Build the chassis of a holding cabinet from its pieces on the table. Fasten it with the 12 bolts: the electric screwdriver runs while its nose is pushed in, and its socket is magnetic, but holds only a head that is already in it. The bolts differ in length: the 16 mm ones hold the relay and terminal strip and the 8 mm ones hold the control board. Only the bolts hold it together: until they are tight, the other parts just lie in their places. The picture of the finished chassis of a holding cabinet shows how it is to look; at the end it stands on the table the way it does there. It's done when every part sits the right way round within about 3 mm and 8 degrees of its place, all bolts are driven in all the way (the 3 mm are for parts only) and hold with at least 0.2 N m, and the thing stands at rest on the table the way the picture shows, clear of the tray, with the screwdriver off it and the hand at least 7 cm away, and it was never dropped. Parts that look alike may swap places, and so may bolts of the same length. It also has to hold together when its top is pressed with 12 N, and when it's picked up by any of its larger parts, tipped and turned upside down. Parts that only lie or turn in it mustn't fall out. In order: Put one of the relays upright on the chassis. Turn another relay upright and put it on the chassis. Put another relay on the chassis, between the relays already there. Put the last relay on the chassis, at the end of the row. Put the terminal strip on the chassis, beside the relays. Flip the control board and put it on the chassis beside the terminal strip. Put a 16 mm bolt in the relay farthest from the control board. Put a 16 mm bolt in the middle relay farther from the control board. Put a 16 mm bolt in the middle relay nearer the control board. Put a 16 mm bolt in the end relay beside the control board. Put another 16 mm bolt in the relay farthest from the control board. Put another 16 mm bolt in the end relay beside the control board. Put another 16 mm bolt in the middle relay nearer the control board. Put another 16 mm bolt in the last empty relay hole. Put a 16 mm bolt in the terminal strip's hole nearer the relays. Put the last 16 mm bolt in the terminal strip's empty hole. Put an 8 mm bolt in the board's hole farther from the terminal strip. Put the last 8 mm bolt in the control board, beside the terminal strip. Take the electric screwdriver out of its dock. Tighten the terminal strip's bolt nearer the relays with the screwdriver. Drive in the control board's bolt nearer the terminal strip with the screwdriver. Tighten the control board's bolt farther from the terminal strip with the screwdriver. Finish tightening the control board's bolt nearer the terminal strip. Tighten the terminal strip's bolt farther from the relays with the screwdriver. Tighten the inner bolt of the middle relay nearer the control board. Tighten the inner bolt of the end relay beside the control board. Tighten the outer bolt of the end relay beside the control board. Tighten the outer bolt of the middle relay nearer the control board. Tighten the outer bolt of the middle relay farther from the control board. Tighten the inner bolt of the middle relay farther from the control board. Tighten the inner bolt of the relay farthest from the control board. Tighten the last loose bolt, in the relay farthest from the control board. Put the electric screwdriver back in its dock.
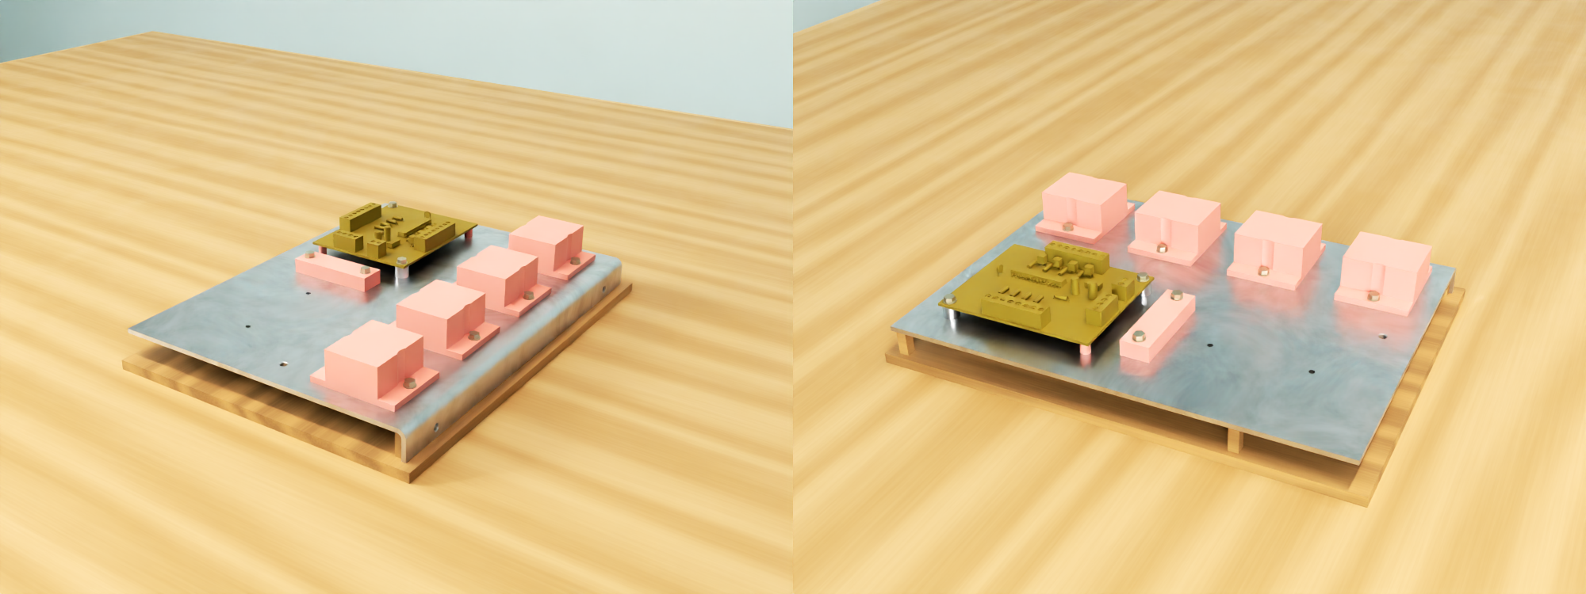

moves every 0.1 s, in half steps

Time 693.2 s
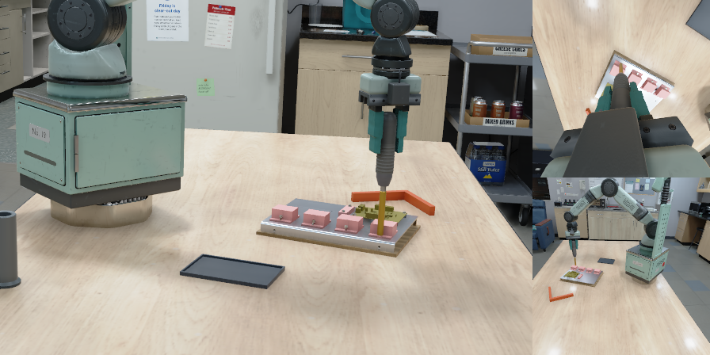C514 R558578629501600501404501471031e493473648

R497508501
hold
hold
R500508500
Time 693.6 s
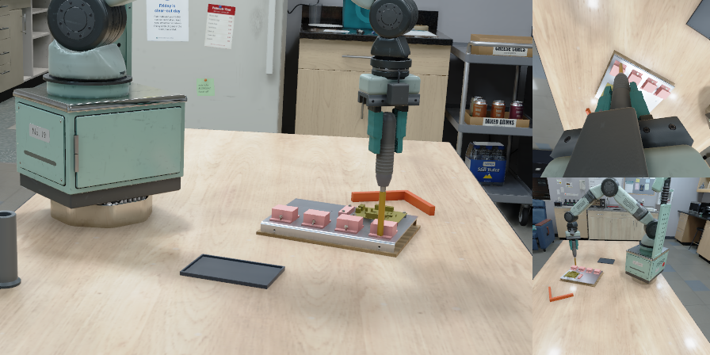C514 R558578629502600501404502471031e493472648

hold
hold
hold
hold
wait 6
